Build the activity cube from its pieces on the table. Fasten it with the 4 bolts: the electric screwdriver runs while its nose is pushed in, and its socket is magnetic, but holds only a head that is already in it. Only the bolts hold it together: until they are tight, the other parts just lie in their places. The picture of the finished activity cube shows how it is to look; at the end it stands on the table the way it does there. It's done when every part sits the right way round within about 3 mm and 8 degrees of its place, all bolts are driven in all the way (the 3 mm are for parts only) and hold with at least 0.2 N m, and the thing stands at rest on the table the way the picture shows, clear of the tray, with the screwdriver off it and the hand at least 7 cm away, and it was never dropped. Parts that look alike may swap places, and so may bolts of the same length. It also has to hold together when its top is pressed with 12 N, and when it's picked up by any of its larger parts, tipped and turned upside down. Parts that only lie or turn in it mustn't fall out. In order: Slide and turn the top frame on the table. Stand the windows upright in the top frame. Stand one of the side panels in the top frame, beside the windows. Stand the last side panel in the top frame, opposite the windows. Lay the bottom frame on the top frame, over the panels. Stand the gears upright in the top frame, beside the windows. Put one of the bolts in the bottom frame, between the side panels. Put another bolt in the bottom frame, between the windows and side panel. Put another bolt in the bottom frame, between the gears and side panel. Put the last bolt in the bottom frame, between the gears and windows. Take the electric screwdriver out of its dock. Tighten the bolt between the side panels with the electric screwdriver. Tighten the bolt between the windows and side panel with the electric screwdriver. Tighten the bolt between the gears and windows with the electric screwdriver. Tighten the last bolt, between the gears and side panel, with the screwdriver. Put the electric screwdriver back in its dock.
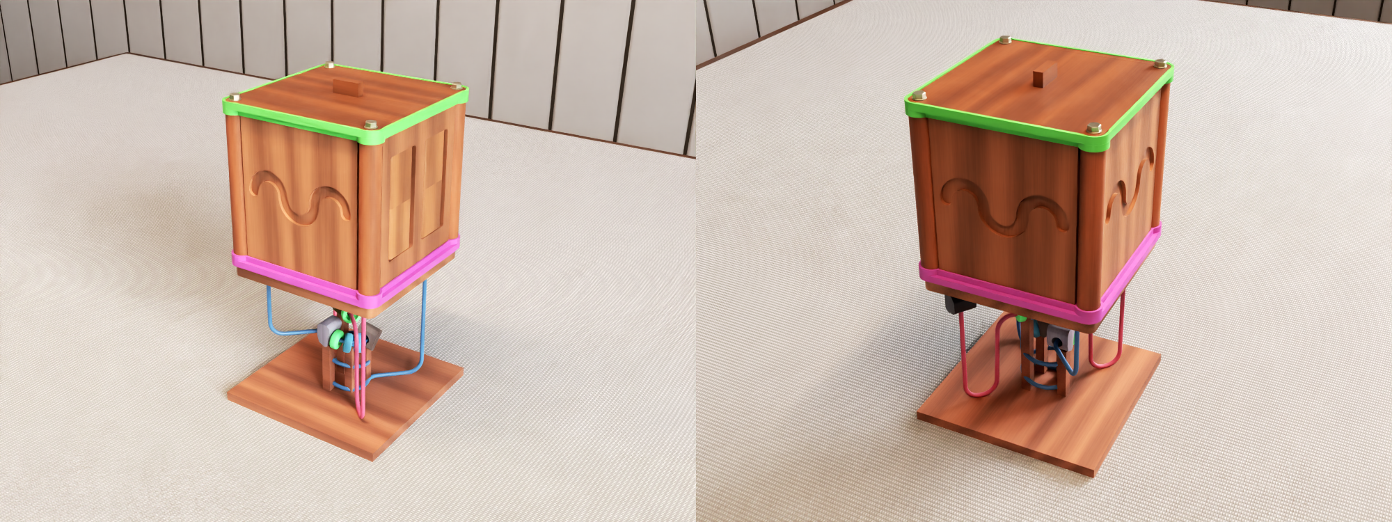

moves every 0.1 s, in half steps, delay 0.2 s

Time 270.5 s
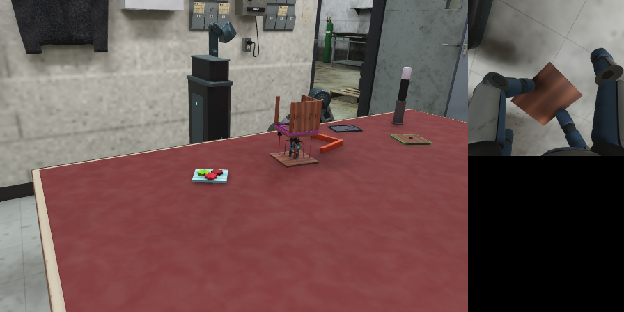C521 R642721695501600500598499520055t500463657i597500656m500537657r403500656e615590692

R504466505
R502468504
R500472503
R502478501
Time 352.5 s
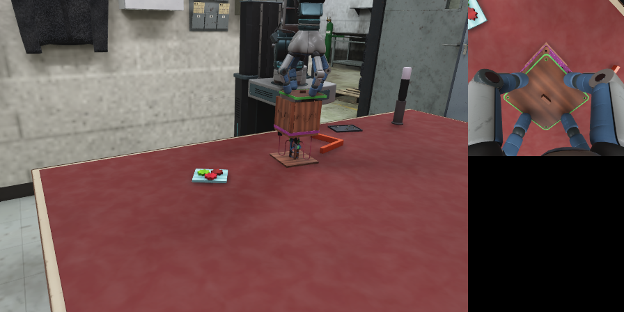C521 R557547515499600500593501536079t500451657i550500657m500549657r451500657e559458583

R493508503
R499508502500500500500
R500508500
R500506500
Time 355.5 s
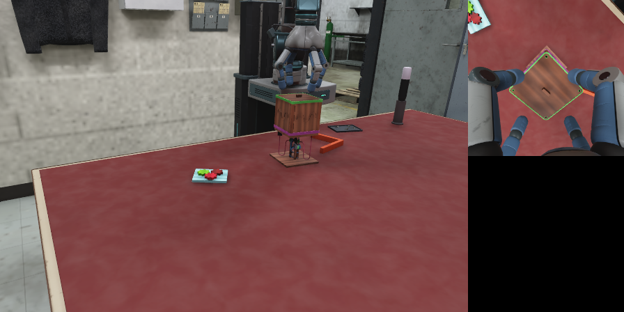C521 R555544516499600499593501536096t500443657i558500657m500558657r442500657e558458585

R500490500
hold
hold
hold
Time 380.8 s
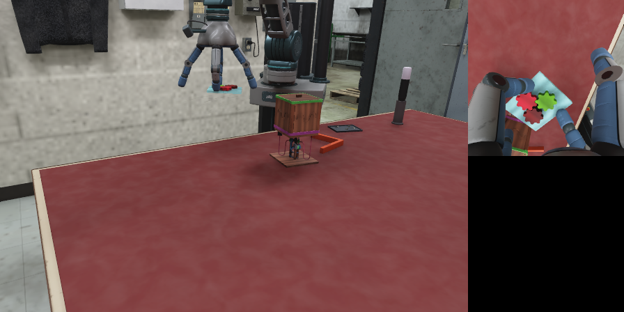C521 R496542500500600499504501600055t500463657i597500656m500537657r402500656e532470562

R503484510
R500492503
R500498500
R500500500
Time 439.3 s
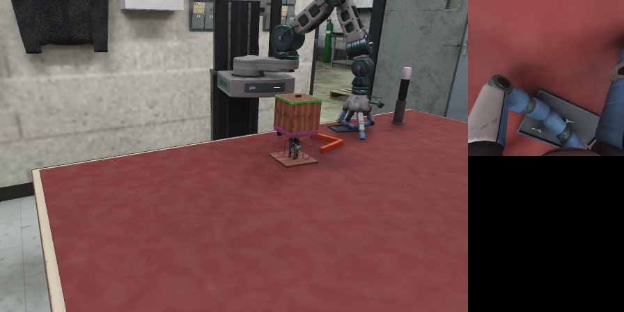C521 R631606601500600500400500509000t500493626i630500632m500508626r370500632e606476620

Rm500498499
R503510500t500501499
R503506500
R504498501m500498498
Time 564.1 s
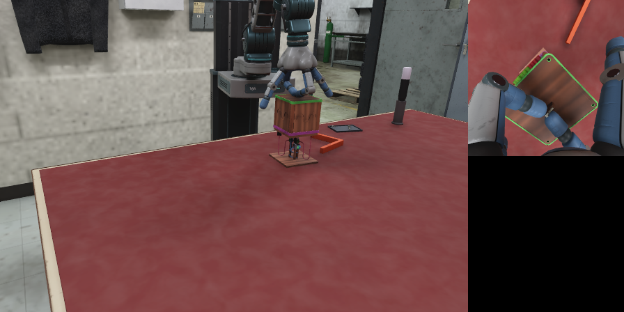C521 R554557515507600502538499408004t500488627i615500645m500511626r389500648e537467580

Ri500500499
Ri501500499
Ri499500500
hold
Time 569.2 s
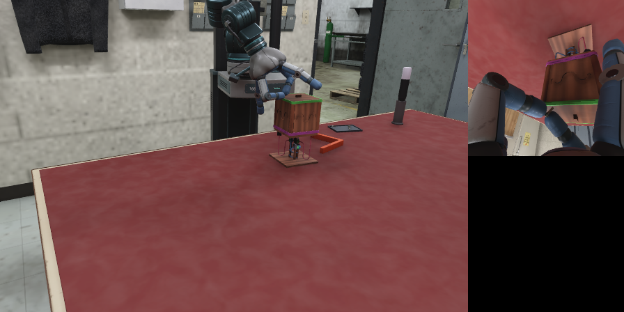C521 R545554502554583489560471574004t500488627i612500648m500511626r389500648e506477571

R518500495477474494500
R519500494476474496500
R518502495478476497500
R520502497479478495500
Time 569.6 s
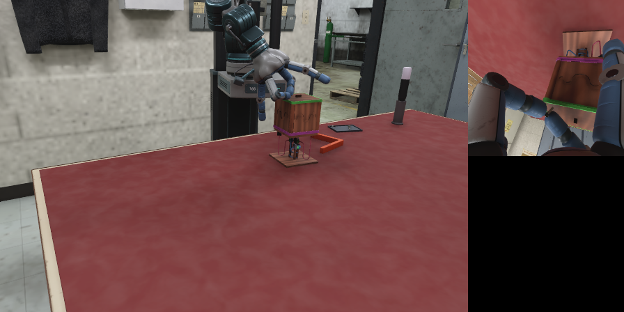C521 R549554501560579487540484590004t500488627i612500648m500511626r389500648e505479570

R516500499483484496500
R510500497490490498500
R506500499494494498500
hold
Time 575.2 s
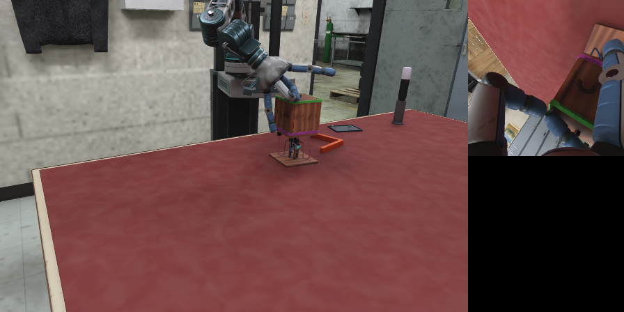C521 R555555500573566483522500598005t500488627i612500648m500511626r388500648e501483568

hold
Rm500499500
hold
hold
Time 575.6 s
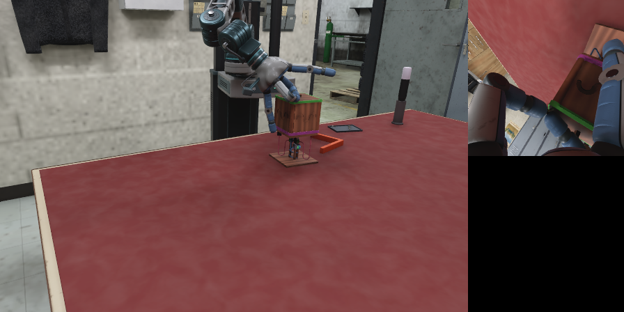C521 R555555500573566483522500598003t500489627i612500648m500511626r388500648e501483568

hold
hold
Rt500500501i513500490m500502502r488500490
hold
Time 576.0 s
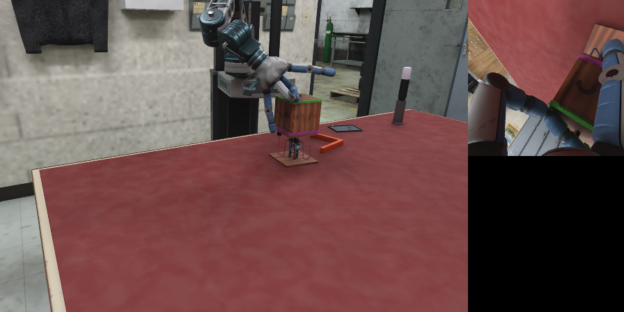C521 R555555500573566483522500598002t500489627i612500648m500510626r388500648e501483568

Rm500501501
hold
hold
hold
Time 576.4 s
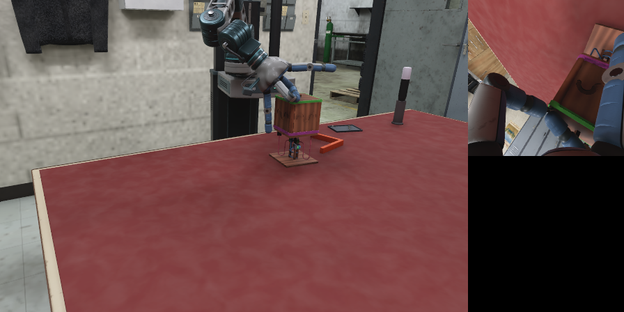C521 R555555500573566483522500598004t500489627i623500639m500511627r378500639e501483568

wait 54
Rt500498500m500502500
Rt500496500m500504500
hold
hold
hold
hold
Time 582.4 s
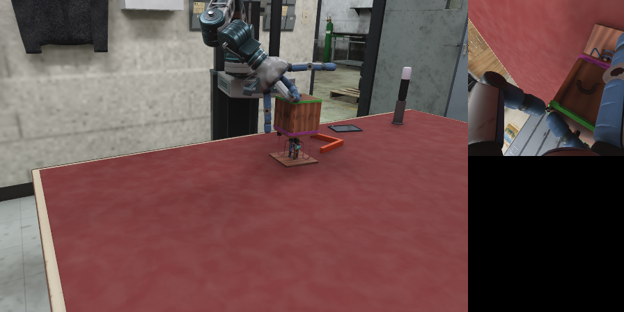C521 R555555500573566483522500598010t500485628i624500638m500514627r376500638e501483568

hold
R500498500
R500494500
R498492499502500504500
R497492500502500511500
R497494500504500515500
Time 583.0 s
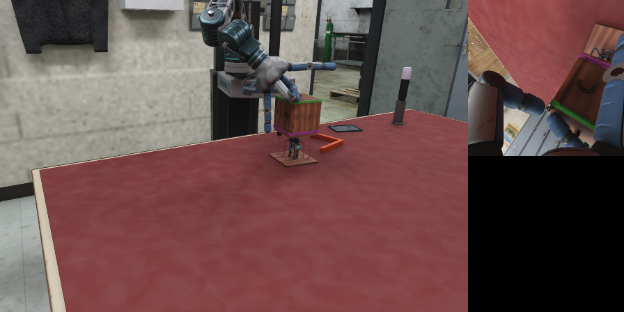C521 R555554500573566483522500598011t500485628i624500638m500515627r376500638e501483568

R497496500503500517500
R497498498502500514500
hold
hold
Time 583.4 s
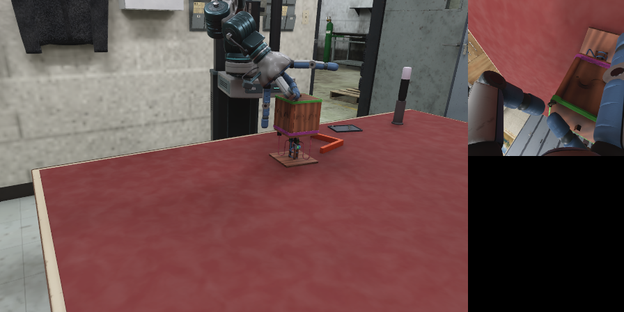C521 R554553500567573485522500598011t500485628i624500638m500515627r376500638e504480569

hold
hold
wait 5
R499494502500500503500
R500484503501500508500t500501500m500499500
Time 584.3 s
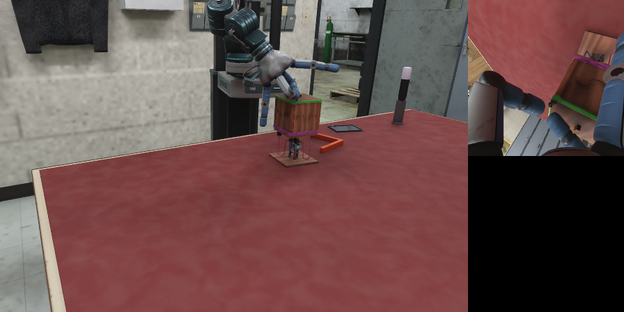C521 R554553499565575485522500598011t500485628i624500638m500515627r376500638e505480569

R505470503503500520500
R507460505507500532500
R507456507508500540500
R507458507509500543500
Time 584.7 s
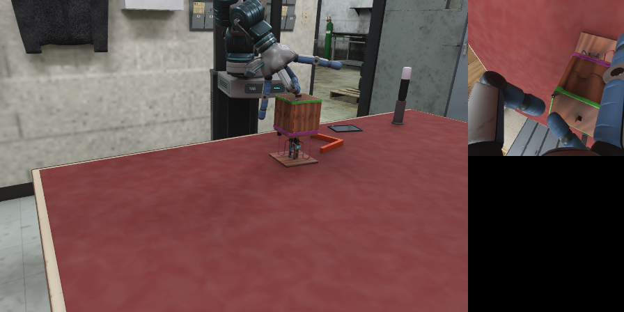C521 R554549500557581487522500597010t500486628i624500638m500515627r376500638e507477571

R507466507509500546500
R507476507509500546500
R507488507509500546500
R507498507509500543500
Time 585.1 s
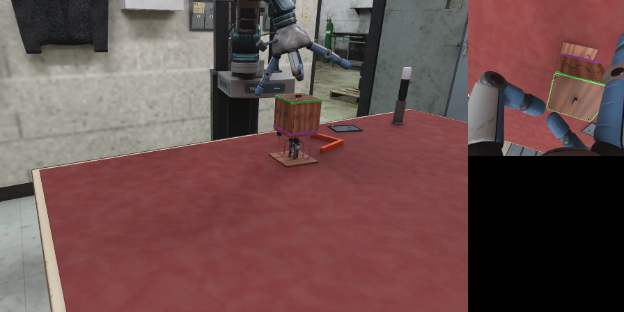C521 R554541502529595493522500597010t500486628i624500638m500514627r376500638e519474572

R507504505506500533500
R503504502504500522500
R500502503504500512500
hold
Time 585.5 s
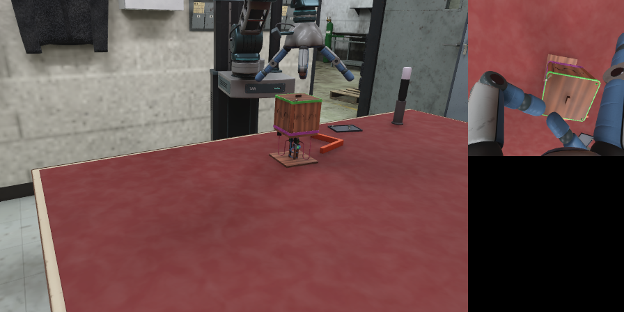C521 R555542503504600499522500597010t500486628i624500638m500514627r376500638e530475573

hold
hold
R500500500
hold
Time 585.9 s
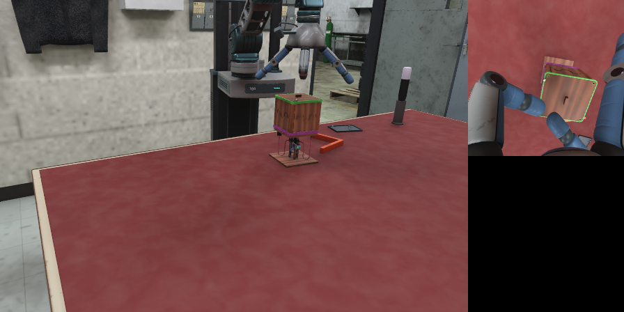C521 R555542504501600500523500597010t500486628i624500638m500514627r376500638e533476572

hold
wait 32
R498502499
R497506498
R495514494t500502498i499500501m500497497r501500502
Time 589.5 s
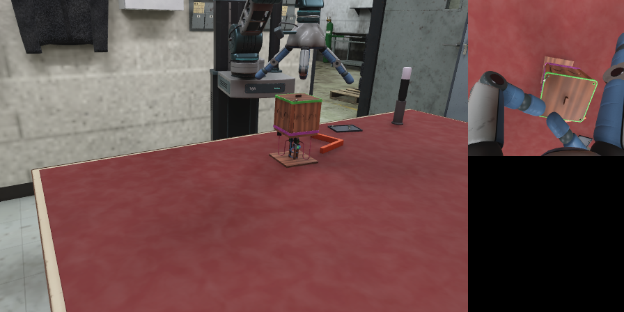C521 R555542504500600500522500597010t500486628i624500638m500514627r376500638e533476572

R493520493499498502500t500505496i496500504m500493494r504500504
R491526491t500507494i493500506m500489491r507500506
R492528494t500506495i493500506r507500506
R495524497t500503499i493500505m500495498r507500505
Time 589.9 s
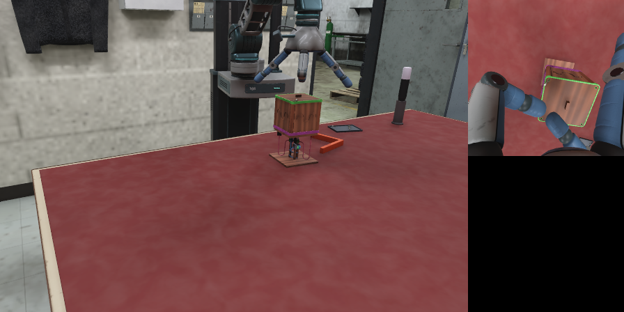C521 R554544503500600500522500598005t500488626i623500639m500512625r377500639e533477572

R497516498t500497505i506500495m500506507r494500495
R500508500
hold
hold
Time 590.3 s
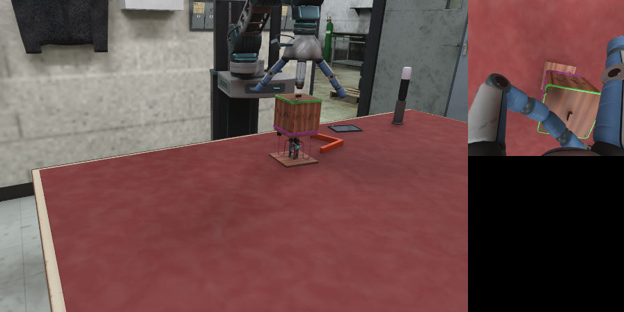C521 R553549502500600500522500598000t500491625i617500644m500507623r383500644e532479571

hold
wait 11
R498502499
R494508498
R490516498
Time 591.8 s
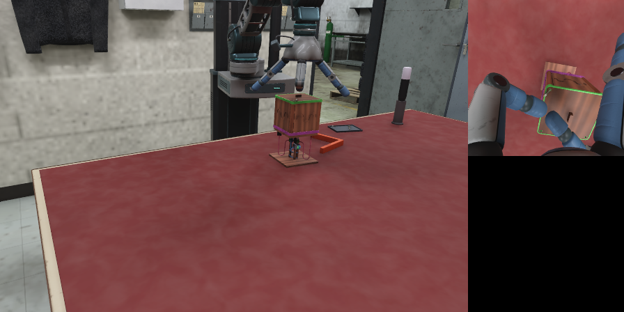C521 R553550502500600499522501598004t500489627i624500638m500512628r376500639e532479571

R487526498
R487528498501500498500
R490522498
R492514497
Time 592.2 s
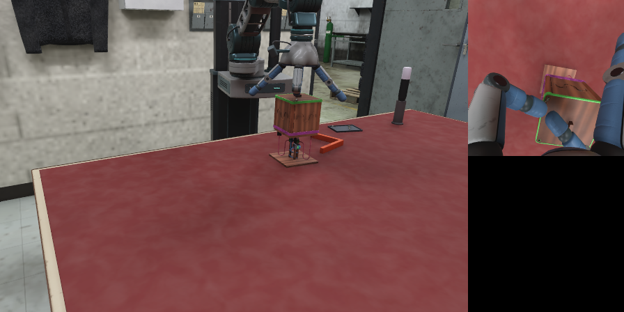C521 R551554501500600500522500598004t500489627i624500638m500512628r376500638e531479570

R498510499
hold
hold
hold
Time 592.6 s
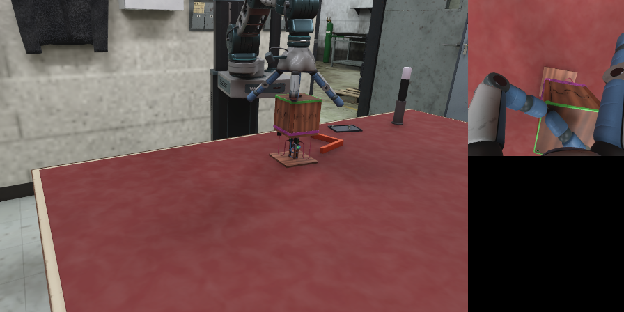C521 R549557501500600500522500598004t500489627i624500638m500512628r376500638e530480569

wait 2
R500500500500502500500
R500500503500504500500
R502500504500508500500
R504500505500514500500
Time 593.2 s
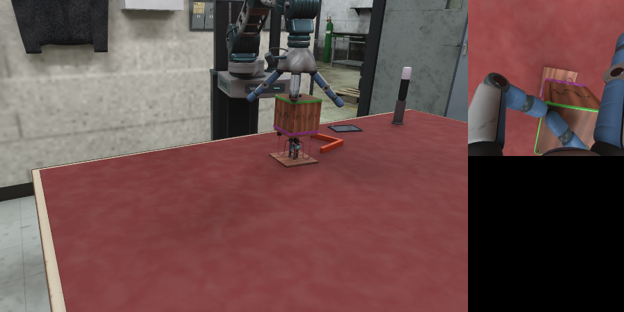C521 R549557501500600500522500597004t500489627i624500638m500512628r376500638e530480569

R505500506500520500500
R505500506500524500500
R505500506500524500500
R505500506500524500500
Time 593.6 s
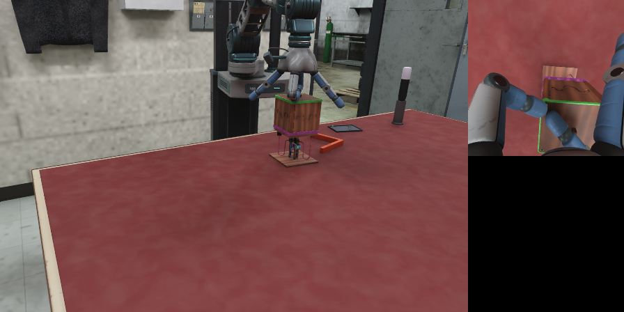C521 R550557502500600500532500595004t500489627i624500638m500512628r376500638e531479570

R505498506500524500500
R504498508500520500500
R504500505500514500500
hold
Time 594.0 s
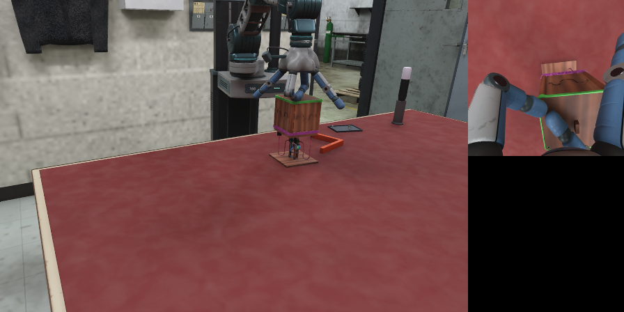C521 R552557503500600500550500586004t500489627i624500638m500512628r376500638e531478571

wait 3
Rt500499500m500501500
Rt500498500
Rm500501500
hold
hold
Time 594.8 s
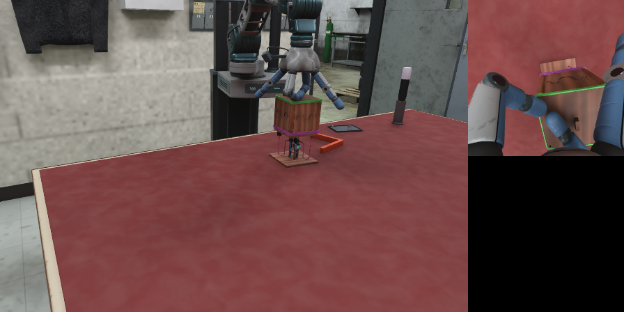C521 R552557504500600500554500584007t500487627i624500638m500513628r376500638e532477572

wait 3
R500498500
R500496500
R500492500
R500488500
R500488500
R500490500
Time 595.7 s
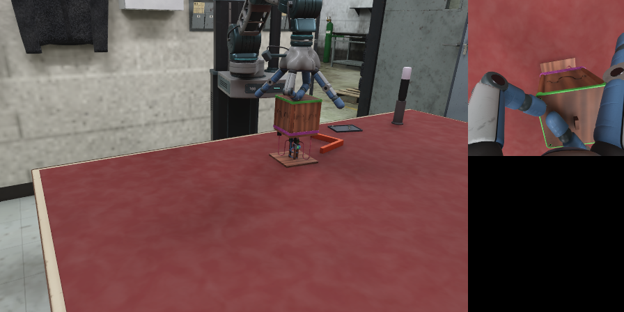C521 R552556504500600500554500584007t500487627i624500638m500513628r376500638e531477572

R500492500
hold
hold
hold
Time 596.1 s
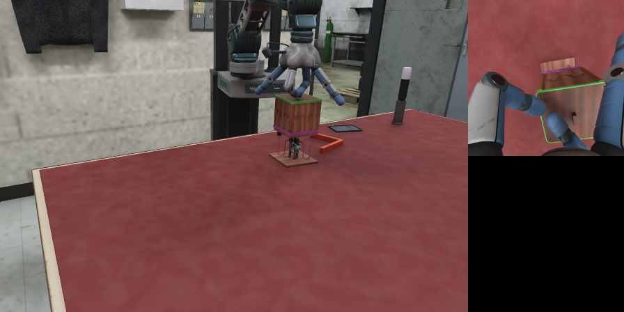C521 R552554504500600500554500584007t500487627i624500638m500513628r376500638e531477572

hold
Re507494500
hold
hold
R499494502
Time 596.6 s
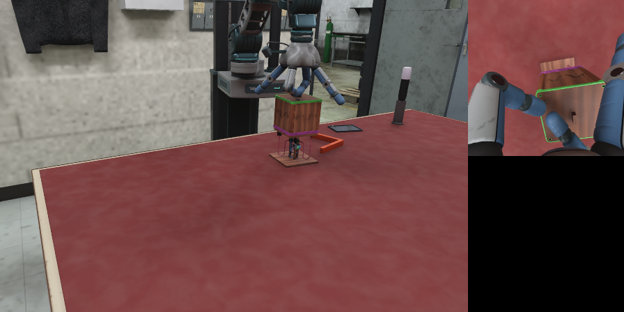C521 R552554504500600500554500584007t500487627i624500638m500513628r376500638e532476572

R500484500t500499500m500501500
R507470500
R517458500t500499500m500501500
R528454498
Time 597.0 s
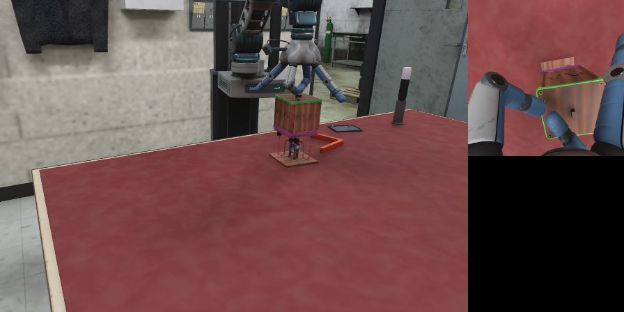C521 R552552504500600500554500584008t500486627i624500638m500513628r376500638e532476572

R536460498
R528474498
R520486499
R510494500
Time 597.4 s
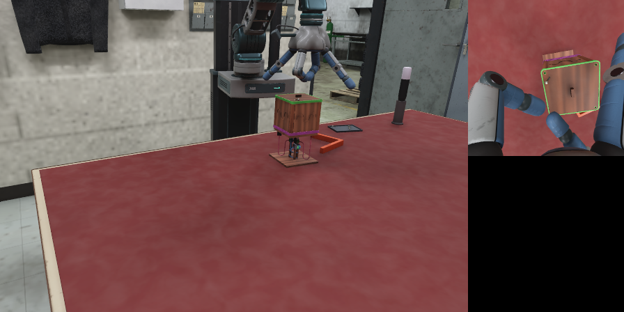C521 R558543503500600499554500584009t500486628i624500638m500514628r376500638e536475573

hold
hold
hold
hold
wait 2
